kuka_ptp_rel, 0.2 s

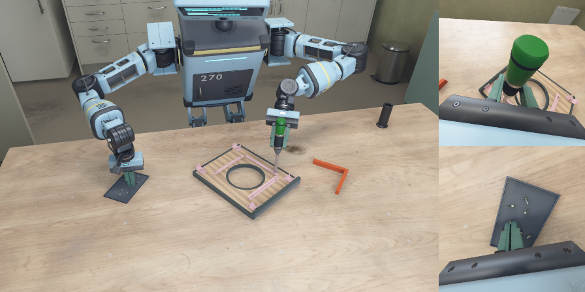R joints 95 65 -72 95 78 -86 -148, 510 -417 15, 0 0 -100, -4 -100 0, 2. L joints 126 44 -105 124 -149 54 -101, 574 101 158, 75 -35 -56, -43 -91 0, 31. Torso joints 349. Base. Camera 1480 -264 876, -79 14 -60, 18 98 -1

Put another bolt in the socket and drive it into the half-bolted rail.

R: PTP_REL {A1 0.70, A2 0.18, A3 0.49, A4 0.46, A5 0.44, A6 -1.15, A7 0.17}
R: GRIP(0.2)
L: PTP_REL {A1 -0.08, A2 -0.13, A3 -0.01, A4 -0.32, A5 0.01, A6 -0.17, A7 -0.08}
L: GRIP(0.0)
